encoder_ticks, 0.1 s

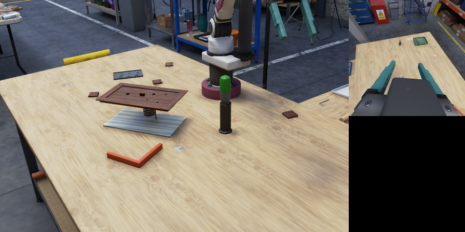R joints -69 32 53 -16 56 -14, 235 591 418, 28 67 -68, 93 -37 1, 64. Camera 957 1205 667, -45 -77 -45, -84 53 -6
1268,2407,2655,1867,2687,1885,64

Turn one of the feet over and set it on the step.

1226,2428,2666,1882,2684,1874,67
